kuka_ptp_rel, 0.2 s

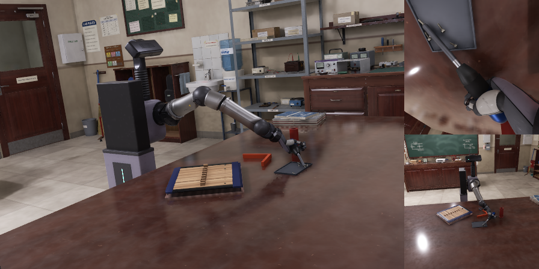R joints 33 120 84 69 46 -22 101, 178 -799 58, 58 -82 0, 20 14 -97, 0, tips 13 41 102, 18 48 103, 4 36 103, -10 46 101. Torso joints 599. Base. Camera -1496 -1586 526, 76 61 -20, 60 -79 -11

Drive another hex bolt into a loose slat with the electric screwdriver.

PTP_REL {A1 -5.26, A2 -2.51, A3 3.98, A4 -3.25, A5 0.45, A6 4.34, A7 5.67}
